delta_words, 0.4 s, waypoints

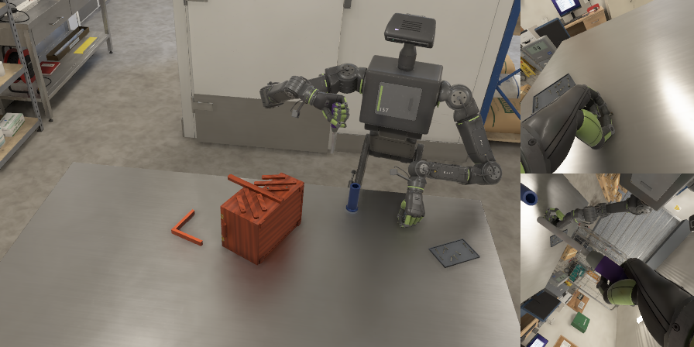R 297 921 1515, 36 18 -92, 91 14 38, 0, tips 36 63 103, 20 36 71, 6 34 70, -9 31 65, -21 38 54. L 549 1336 1468, -29 96 -6, -5 5 100, 0, tips 18 -40 104, 20 -53 106, 7 -44 72, -10 -40 64, -21 -39 57. Base. Camera 2090, 1 60 80, 100 -1 0

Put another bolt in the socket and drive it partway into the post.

R right 1 near 1 tipright 1t499501500i501509486m499509489r499512487l501500500 L down 1 tipaway 0t501490495i501508495m500500495r500500495l501499497 B500500500
